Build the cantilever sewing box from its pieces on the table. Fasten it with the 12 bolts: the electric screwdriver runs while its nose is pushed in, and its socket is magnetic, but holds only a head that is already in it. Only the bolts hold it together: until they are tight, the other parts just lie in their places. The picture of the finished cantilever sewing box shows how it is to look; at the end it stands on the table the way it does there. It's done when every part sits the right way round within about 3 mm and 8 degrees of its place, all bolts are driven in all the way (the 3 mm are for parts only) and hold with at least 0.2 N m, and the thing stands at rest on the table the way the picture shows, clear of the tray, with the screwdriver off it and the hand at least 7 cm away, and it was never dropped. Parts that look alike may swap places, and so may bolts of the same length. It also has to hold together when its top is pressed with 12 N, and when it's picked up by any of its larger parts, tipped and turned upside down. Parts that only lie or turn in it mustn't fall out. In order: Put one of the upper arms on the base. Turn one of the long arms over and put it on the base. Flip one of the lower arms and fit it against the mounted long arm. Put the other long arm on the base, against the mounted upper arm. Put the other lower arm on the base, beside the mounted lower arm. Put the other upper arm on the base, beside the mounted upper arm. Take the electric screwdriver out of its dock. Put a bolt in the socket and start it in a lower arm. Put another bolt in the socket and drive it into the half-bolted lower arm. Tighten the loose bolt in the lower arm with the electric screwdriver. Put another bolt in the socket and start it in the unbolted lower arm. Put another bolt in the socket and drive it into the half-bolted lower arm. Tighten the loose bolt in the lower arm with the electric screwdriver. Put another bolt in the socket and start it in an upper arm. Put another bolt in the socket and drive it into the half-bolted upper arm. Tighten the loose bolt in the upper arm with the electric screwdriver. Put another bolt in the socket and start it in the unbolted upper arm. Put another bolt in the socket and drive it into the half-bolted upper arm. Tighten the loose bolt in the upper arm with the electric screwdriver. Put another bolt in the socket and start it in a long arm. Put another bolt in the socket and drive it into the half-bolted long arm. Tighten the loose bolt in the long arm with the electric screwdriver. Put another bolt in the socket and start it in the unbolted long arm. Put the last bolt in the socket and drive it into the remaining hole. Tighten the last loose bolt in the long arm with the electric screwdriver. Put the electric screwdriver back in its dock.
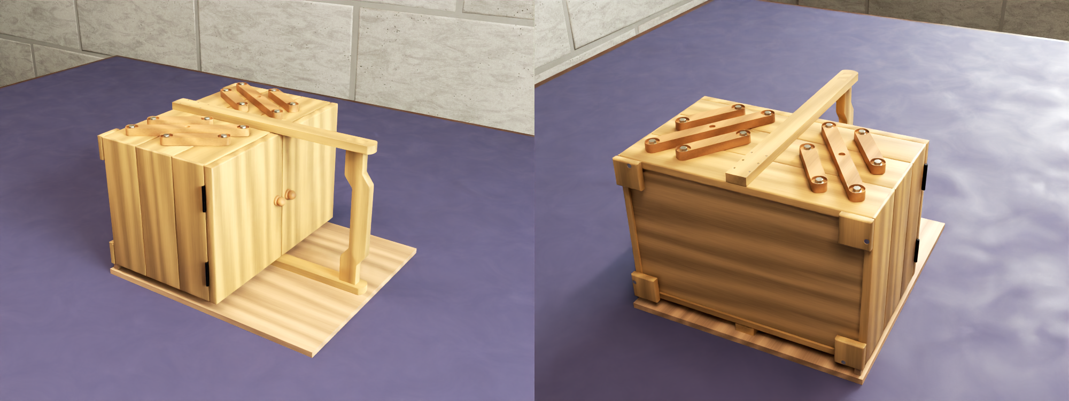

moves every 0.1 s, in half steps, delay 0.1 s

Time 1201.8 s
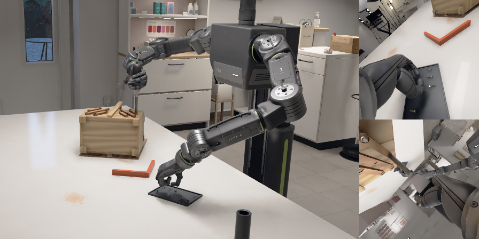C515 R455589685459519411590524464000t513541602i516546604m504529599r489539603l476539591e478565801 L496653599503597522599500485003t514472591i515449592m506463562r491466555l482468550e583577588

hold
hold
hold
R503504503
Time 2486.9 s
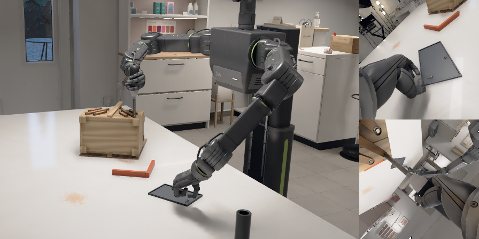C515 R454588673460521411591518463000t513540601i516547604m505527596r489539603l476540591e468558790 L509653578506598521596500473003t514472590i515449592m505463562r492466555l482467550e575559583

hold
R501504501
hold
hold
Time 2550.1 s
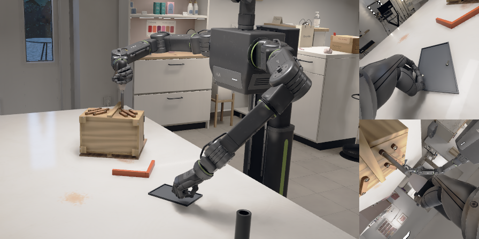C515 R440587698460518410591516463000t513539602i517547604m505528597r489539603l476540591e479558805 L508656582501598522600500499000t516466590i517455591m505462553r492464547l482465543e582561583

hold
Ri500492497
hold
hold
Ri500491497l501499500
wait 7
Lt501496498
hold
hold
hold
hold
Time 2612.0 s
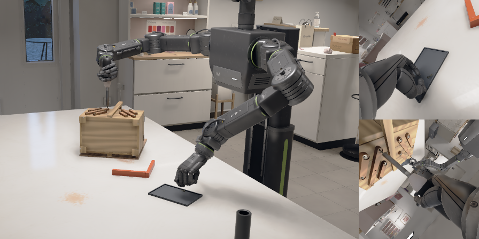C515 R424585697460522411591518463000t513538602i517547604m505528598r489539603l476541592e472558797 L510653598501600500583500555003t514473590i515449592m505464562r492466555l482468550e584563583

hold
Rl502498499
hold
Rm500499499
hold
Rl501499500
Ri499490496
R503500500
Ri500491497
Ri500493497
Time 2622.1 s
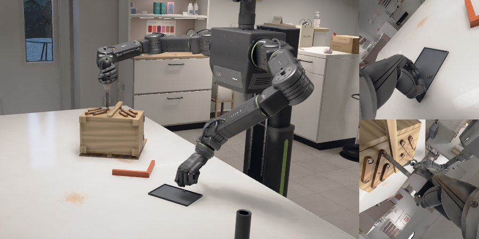C515 R424587697460523411591518463000t513539602i516547605m505528597r489539603l476539591e472559796 L510653598501600500583500555003t514473590i515449592m505464562r492466555l482468550e584563583

R501504501
hold
hold
hold
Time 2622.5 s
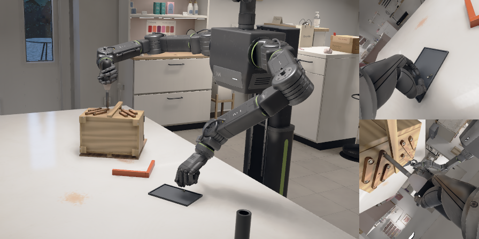C515 R424588697460523411591518463000t513539602i516547605m505528597r489539603l476540591e472559796 L510653598501600500583500555003t514473590i515449592m505464562r492466555l482468550e584563583

hold
R503504500
hold
hold
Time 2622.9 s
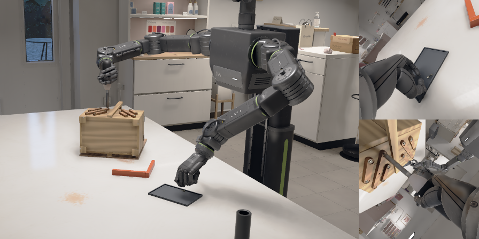C515 R424588697460523411591518463000t513539602i516547605m505528597r489539603l476540591e472559796 L510653598501600500583500555003t514473590i515449592m505464562r492466555l482468550e584563583

hold
R501504501
hold
hold
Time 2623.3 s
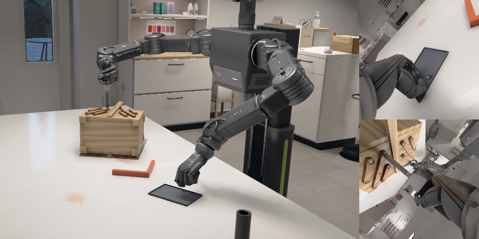C515 R424588697460523411591518463000t513539602i516547605m505528597r489539603l476540591e472559796 L510653598501600500583500555003t514473590i515449592m505464562r492466555l482468550e584563583

hold
Rl502499499
R501504501
Rm500499499
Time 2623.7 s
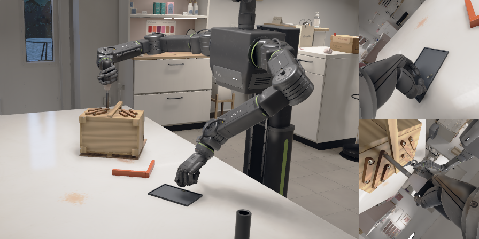C515 R424588697460523411591518463000t513539602i516547605m505528597r489539603l476539591e472559796 L510653598501600500583500555003t514473590i515449592m505464562r492466555l482468550e584563583

hold
hold
Rl501500500
hold
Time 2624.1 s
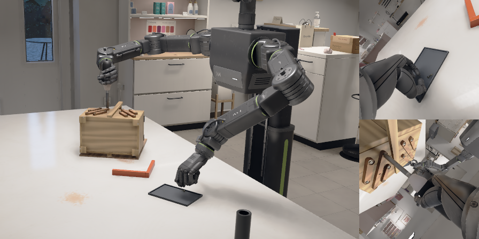C515 R424588697460523411591518463000t513539602i516547605m505528597r489539603l477539591e472559796 L510653598501600500583500555003t514473590i515449592m505464562r492466555l482468550e584563583

hold
R503500500
R503498500
R501496501
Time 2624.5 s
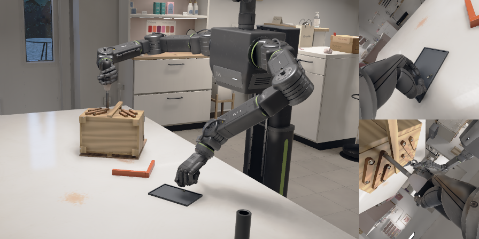C515 R425588697460523411591518463000t513539602i516547605m505528597r489539603l477540591e472559796 L510653598501600500583500555003t514473590i515449592m505464562r492466555l482468550e584563583

R501496501
R501496501l500499500
hold
hold
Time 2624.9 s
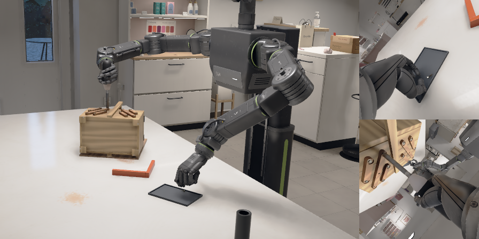C515 R424587697460523411591518463000t513539602i516547605m505528597r489539603l476540591e472559796 L510653598501600500583500555003t514473590i515449592m505464562r492466555l482468550e584563583

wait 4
R501496501
R503494500
R503490500
R503488500
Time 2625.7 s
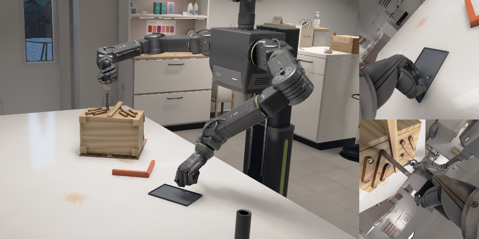C515 R424587697460522411591518463000t513539602i516547605m505528597r489539603l476540591e472559796 L510653598501600500583500555003t514473590i515449592m505464562r492466555l482468550e584563583

hold
hold
hold
hold
hold
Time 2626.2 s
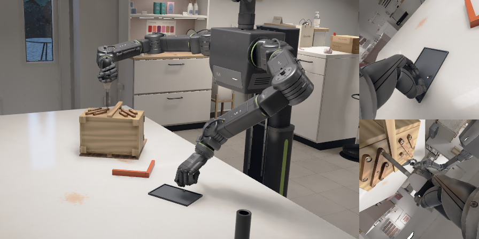C515 R424586697460522411591518463000t513539602i516547605m505528597r489539603l476540591e472559796 L510653598501600500583500555003t514473590i515449592m505464562r492466555l482468550e584563583

Rl500499500
hold
hold
hold
hold
hold
hold
hold
hold
hold
hold
Rl501498499
hold
hold
Rl500499500
hold
hold
hold
hold
hold
hold
hold
hold
hold
hold
hold
Rl501498499
hold
hold
hold
Rl500499500
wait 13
Ri500491496
hold
Ri500491497
Rt497512495
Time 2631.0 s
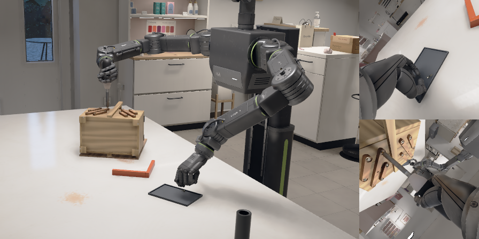C515 R424586697460522411591518463000t513539602i516547604m505528597r489539603l476540591e472559796 L510653598501600500583500555003t514473590i515449592m505464562r492466555l482468550e584563583

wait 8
L501500501500504500500
L500504506500512500500
L497510508500522500500e503510503
L495516513500530500500
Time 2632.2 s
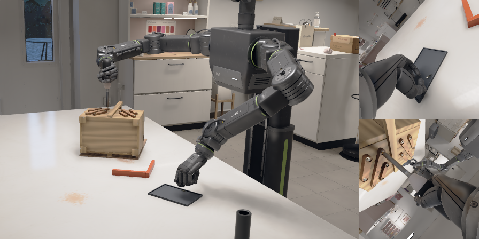C515 R424586697460522411591518463000t513539602i516548604m505528597r489539603l476540591e472559796 L510654599501600500586499551003t514473590i515449592m505464562r492466555l482468550e584563583

L495520510500528500500
L497518508501520501500
L498516504500512503500
L500510503
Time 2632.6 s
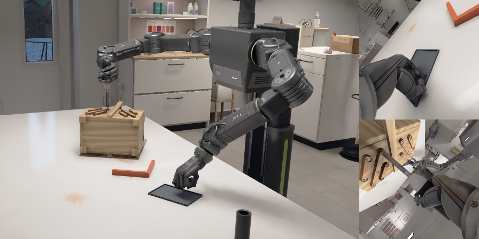C515 R424586697460522411591518463000t513539602i516548604m505528597r489539603l476540591e472558796 L509657600501600500592500539003t514473590i515449592m505464562r492466555l482468550e584565584

L497506500500502500500
L492502494
L487500493
L485500493
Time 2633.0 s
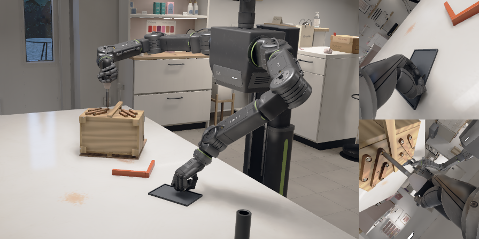C515 R424586697460522411591518463000t513539602i516548604m505528597r489539603l476540591e472558796 L507658599501600500592499538003t514473590i515449592m505464562r492466555l482468550e582566584

L485500495
L486500497
L487500501
L487498504
